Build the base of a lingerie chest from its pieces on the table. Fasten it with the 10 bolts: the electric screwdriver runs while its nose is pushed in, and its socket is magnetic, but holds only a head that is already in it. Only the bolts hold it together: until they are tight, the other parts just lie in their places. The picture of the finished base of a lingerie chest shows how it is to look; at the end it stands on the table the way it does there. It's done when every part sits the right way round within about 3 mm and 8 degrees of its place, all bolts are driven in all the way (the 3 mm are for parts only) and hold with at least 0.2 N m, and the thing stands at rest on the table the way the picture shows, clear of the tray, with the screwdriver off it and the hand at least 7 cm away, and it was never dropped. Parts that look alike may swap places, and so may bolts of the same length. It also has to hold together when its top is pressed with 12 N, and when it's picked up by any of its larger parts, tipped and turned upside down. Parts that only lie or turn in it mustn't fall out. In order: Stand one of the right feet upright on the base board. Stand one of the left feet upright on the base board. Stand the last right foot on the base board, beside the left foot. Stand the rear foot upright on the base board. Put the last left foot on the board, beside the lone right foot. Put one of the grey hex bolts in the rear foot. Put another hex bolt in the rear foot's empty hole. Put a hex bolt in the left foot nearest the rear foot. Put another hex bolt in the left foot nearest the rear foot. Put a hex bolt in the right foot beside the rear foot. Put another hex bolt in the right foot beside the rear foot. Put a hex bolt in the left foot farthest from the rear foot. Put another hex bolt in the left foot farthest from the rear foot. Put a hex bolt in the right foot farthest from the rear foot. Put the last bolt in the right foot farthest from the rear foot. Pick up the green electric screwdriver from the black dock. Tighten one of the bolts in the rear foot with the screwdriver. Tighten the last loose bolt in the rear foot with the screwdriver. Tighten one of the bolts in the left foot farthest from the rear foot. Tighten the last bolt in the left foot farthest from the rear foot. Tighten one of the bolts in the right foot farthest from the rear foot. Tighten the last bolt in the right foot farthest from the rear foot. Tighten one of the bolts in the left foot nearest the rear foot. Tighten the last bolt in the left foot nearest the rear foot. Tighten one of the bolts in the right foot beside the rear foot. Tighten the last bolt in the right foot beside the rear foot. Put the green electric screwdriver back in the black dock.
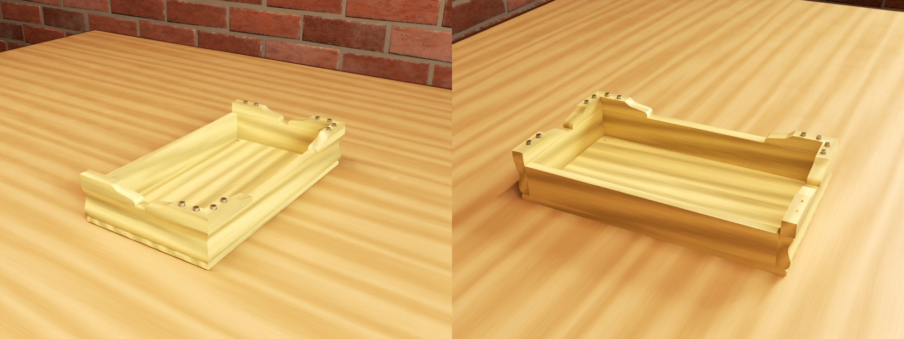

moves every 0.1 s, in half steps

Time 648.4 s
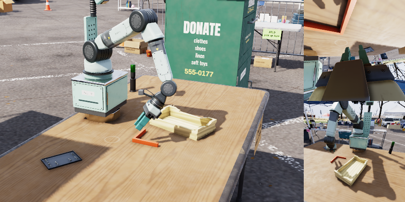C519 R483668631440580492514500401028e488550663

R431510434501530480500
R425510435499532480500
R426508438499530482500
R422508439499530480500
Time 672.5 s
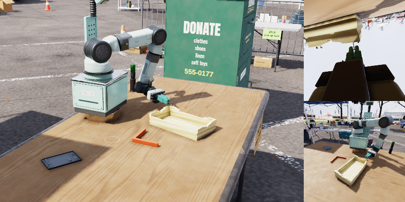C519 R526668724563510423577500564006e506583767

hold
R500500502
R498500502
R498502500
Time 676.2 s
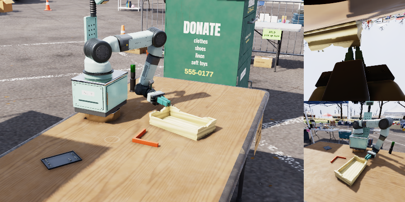C519 R526672724563510423577500564010e506586768

R491486509
R491478509
R495472495502508502500
R499470468507518503500
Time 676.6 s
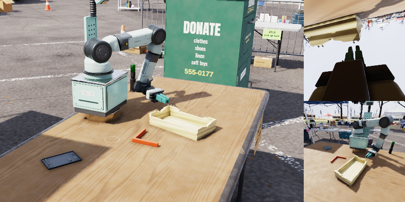C519 R524667725562511422578500562010e506581768

R499476438513532506500
R497486411518544509500e536444407
R494494396522550509518
R489498388523552507500
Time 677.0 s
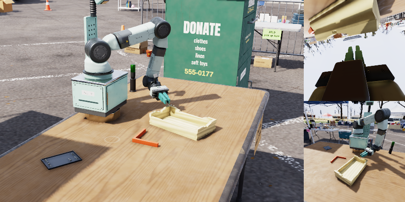C519 R523664707535525410593498536010e512569749

R482500394523550505500
R478498396523550503500
R472498397524550498500
R467500400524548496500
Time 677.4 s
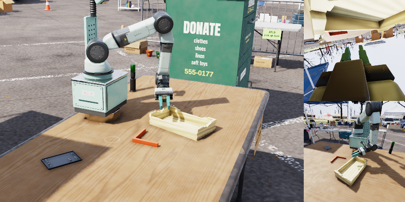C519 R518664684500541409600496498028e514559725

R463502406522546497500e487466389
R461504405521546495500
R458504407519544491500
R452504410519544489500
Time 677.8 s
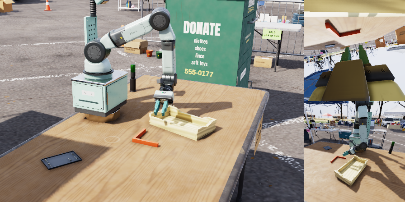C519 R509664664473555421593495464028e510552702

R447506417519544489500
R441506418516544487500
R437506421514542486500
R436508423514542486500
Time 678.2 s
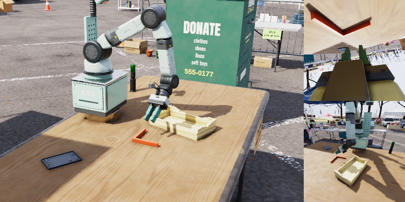C519 R497666646456568441576493435028e501548683

R435510421514542486500e440488410
R436508423512542484500
R434506427509540482500
R431506430507540481500
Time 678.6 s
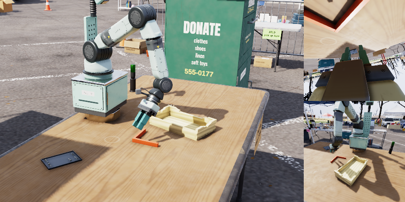C519 R482668629449578463550492414028e487545666

R427506434507540481500
R424504439505540481500
R420506441503540481500
R421508445503538481500
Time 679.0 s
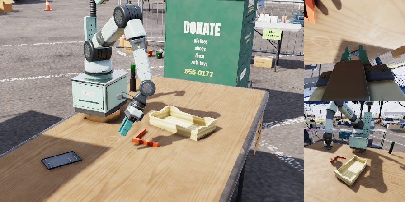C519 R466669616453586481521490403028e471544653

R415510446501538482500
R412510453499540480500
R411510459497538480500
R409510459495538483500e406504470
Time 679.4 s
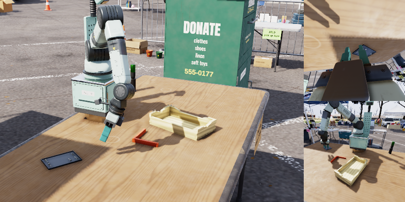C519 R446671606462592494490489401028e453545644

R407510462495538483500
R406510466493538483500
R406510470491536483500
R405510474491536483500
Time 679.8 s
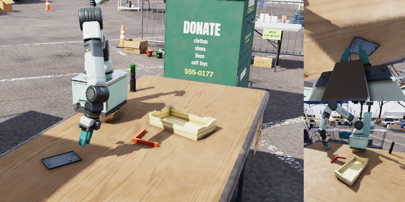C519 R426673598473596498461488409028e433547640

R400512479490538485500
R402514481488538486500
R403518485488536486500
R401524487488536488500
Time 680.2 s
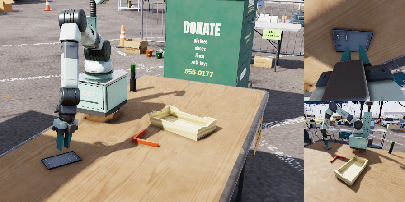C519 R404677594484599496436486425028e414549640

R411528489488532490500
R430532492489524494500
R457526496493514497500
R482512499498508498500
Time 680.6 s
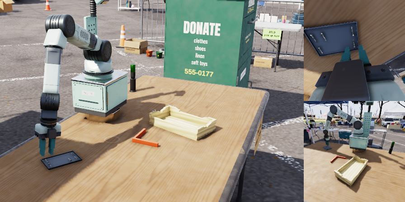C519 R390682593488599492423485438028e402555640

R496502501
hold
hold
hold
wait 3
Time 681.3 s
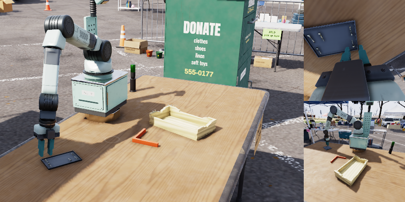C519 R389683593488599492421486440028e401555640

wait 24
R500500500500500500482
R500504500500498500500
R500510500
R500512500500498500500
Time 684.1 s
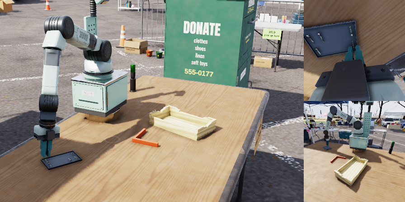C519 R389685593488599492422486439010e401556640

R500512500500496500500
R500510500
R500510500
R500510500
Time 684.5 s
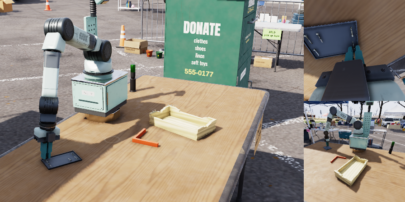C519 R389687593488599491423486438010e401558639

R500512500
R500512500
R500512498
R500510498
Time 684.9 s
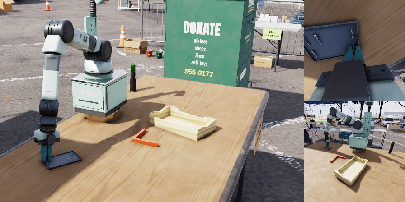C519 R389690593488599491423486438010e401560638

R500508500
R500500500
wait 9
R500500500500500500490
hold
hold
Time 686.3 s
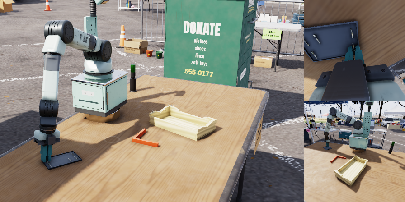C519 R388690593488599491423485438007e401561638

hold
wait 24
R502488502
R506464501
R514438502502502502500
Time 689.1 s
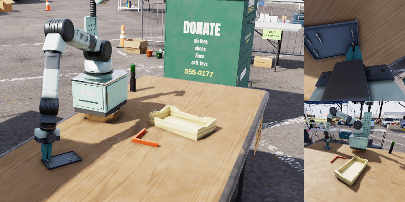C519 R389686593488599491423485438006e402558639

R529420508507504503500
R544414511509506505500
R555422516511508506500
R568428520513510508500
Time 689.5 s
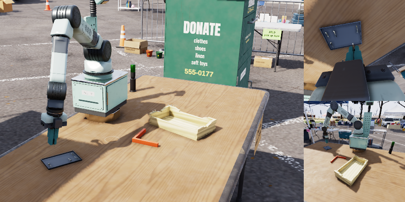C519 R398669595485599497421486441006e410544644

R575440525516510510500
R581446528516510510500
R582456532518512509500
R585462538520512509500
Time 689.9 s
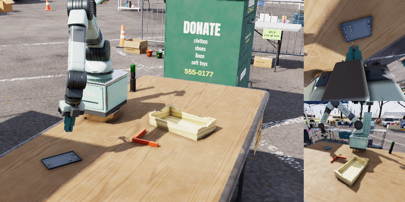C519 R415657601478597510417487446006e425537647

R586470544520512509500
R584478548517514507500
R587484551519514507500e543502502
R587488553521512507500
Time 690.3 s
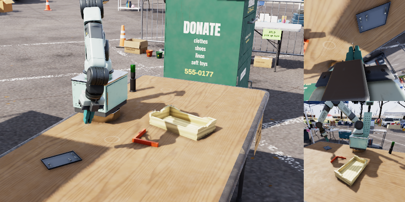C519 R434651611474593526413489452006e436535649

R586488558522512509500
R584488562520514509500
R583488564519514507500
R581490567521512505500
